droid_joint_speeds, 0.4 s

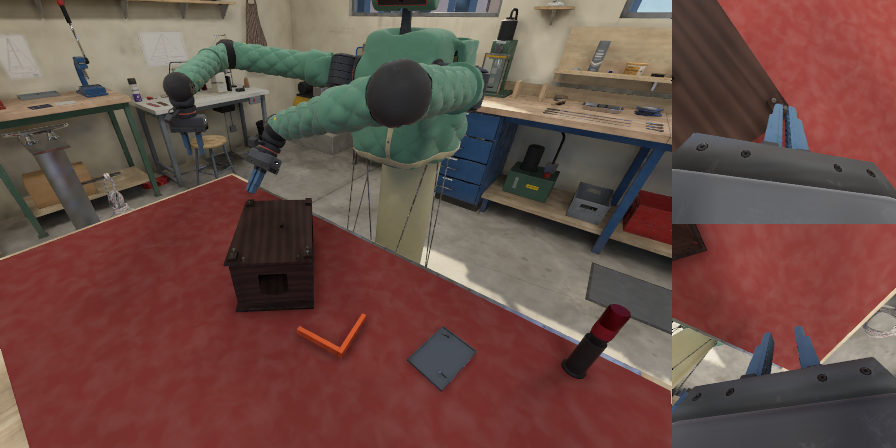R joints 108 71 -110 115 -87 84 -2, 675 -436 1042, 0 0 -100, 70 -71 0, 30. L joints 99 11 -110 118 52 -83 114, 656 -157 982, 62 -1 -79, -1 -100 1, 6. Torso joints 701. Base. Camera 1141 603 1434, -63 -53 -56, -65 76 1

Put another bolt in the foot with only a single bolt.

[0.00, 0.00, 0.00, 0.00, 0.00, 0.00, 0.00, 0.73, -0.02, 0.00, -0.01, 0.00, -0.03, 0.00, 0.01, 1.00, 0.000, 0.000, 0.000, 0.000]
